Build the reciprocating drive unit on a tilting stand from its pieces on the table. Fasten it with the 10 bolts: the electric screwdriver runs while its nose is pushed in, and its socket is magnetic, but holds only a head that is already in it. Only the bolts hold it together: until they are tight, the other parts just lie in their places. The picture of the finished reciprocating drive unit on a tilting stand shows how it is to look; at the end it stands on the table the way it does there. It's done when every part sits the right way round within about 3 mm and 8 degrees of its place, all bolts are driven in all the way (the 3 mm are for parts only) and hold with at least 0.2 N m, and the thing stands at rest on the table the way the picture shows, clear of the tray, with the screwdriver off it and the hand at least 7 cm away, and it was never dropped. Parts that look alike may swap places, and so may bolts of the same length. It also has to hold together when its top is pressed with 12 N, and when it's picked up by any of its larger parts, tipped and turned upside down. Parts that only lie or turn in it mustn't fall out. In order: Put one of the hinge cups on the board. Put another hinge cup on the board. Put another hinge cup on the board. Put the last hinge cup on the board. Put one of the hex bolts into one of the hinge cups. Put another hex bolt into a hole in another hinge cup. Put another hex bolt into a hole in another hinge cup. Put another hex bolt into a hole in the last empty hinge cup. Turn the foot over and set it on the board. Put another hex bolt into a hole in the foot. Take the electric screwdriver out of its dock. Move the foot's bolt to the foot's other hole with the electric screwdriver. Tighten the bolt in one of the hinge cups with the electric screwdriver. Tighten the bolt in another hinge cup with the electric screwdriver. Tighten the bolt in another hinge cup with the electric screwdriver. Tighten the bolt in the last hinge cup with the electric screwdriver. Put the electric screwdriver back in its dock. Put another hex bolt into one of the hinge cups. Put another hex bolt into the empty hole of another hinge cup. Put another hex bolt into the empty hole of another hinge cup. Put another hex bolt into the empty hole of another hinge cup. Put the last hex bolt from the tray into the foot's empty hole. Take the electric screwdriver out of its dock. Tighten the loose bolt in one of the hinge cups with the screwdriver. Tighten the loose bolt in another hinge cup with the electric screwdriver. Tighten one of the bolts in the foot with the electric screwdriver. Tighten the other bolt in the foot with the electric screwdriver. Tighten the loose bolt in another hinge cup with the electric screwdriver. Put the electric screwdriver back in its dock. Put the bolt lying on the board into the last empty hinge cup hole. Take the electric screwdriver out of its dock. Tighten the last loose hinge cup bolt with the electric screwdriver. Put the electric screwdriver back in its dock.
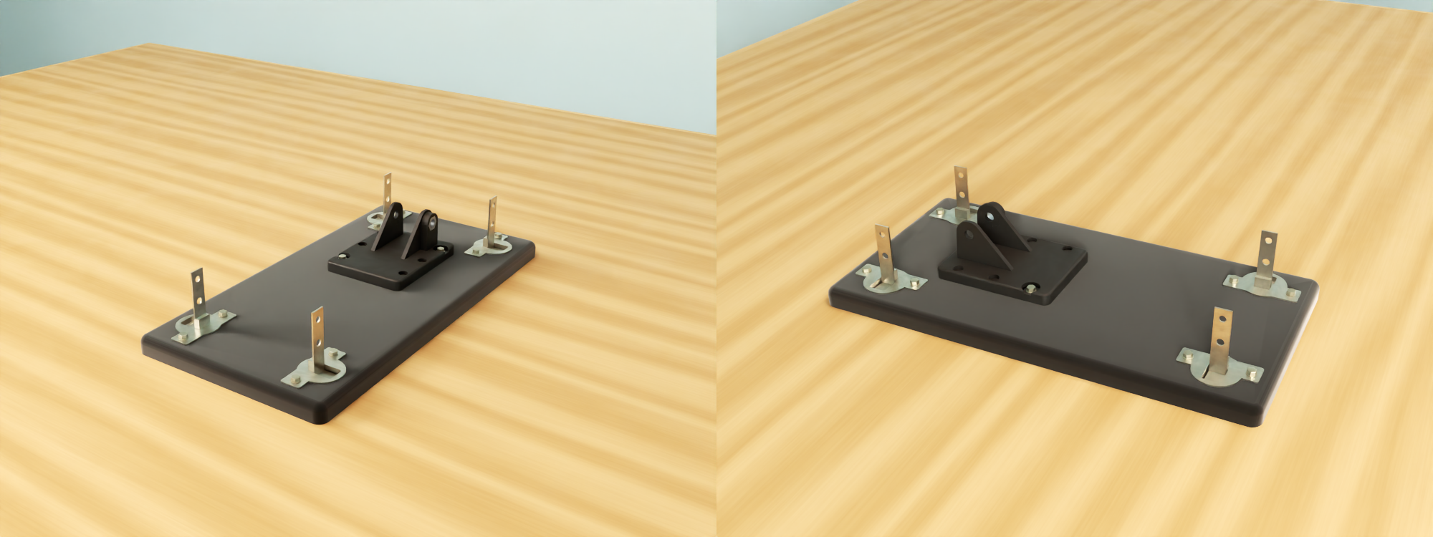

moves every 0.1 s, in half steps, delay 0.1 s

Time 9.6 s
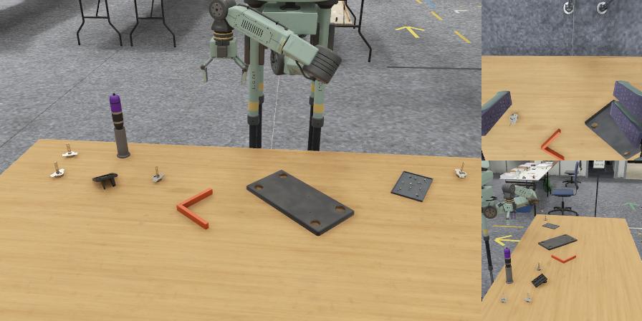C531 R488634611500600500599500489120e564609578

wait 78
R500500500500500500460
R492506492500500500460e501490502
R478512480500500500460e504476507
R458520461500500500460e503458513
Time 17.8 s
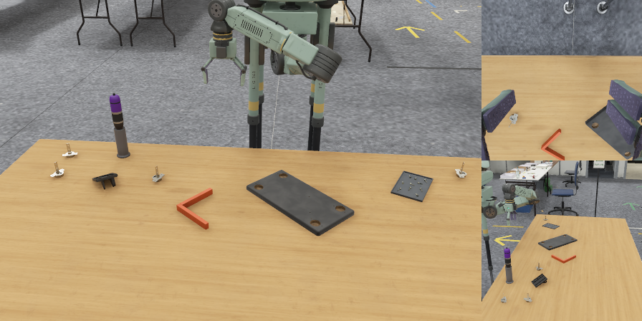C531 R486635609500600501599500489103e564607578

R440528442500500500460e484466508
R428536431500500500466
R421544427500500502500
R421548427
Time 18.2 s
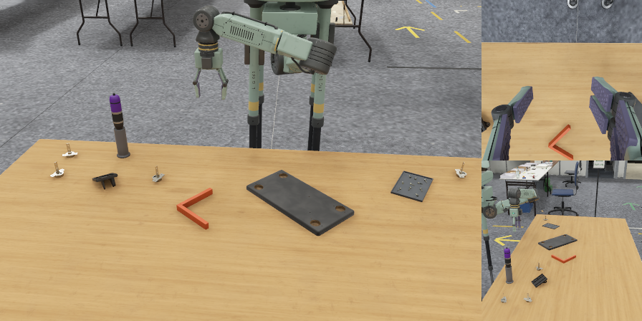C531 R473642597501600501599499489066e557604578

R425548428
R427544428e444520492
R428540431
R428540431
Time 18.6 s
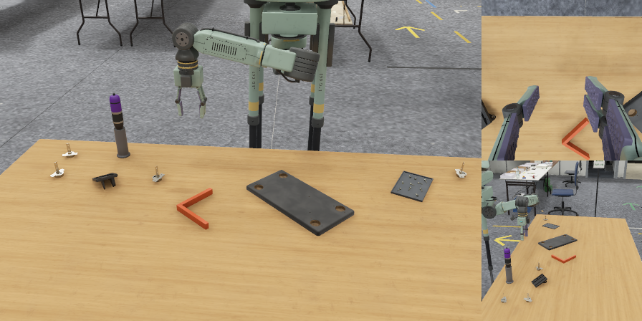C531 R456652581501600501599500489060e545609576

R425540428
R424542426e430520501
R426542424
R427542427
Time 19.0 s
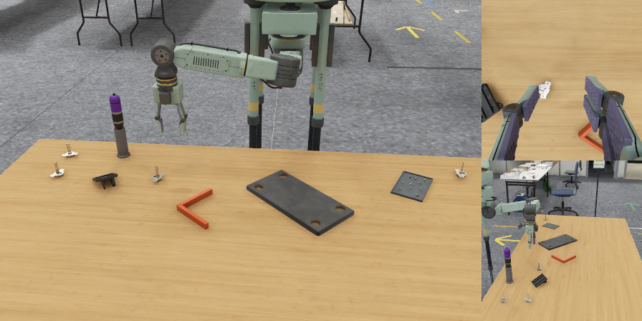C531 R440660565501600501599500489060e530613577

R431542429
R442536442
R457526458
R475514477
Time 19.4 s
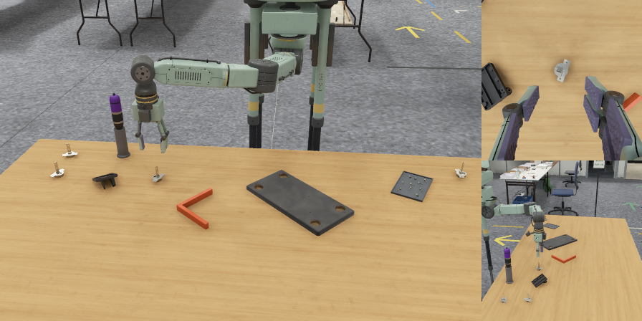C531 R430667555500600501599500489060e516618580

R488506489
hold
hold
hold
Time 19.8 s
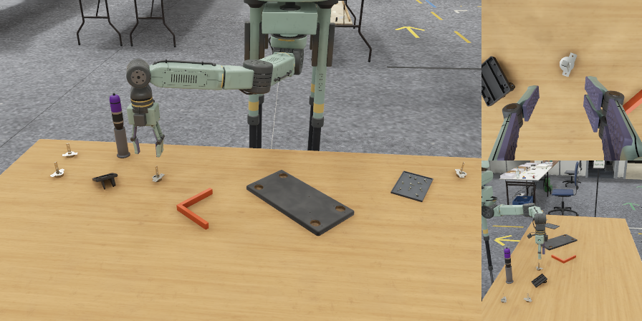C531 R429667554500600501599500489060e514619580

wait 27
R500500500500500500460
R503508503500508500460e504496499
R505520505498518500460
R511534507498534500463
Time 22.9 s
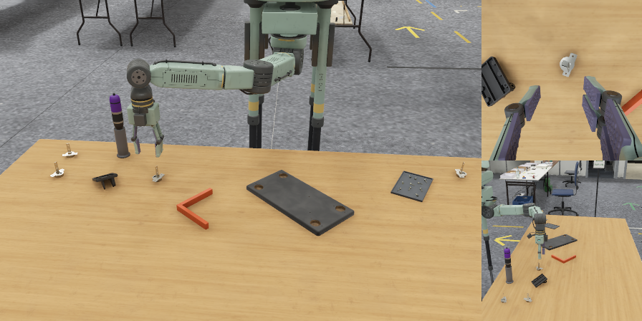C531 R429669555500600500599500483043e516619580

R514544512498546500500
R514542510498542500500
R508528508500528500500
R503512503500514500500
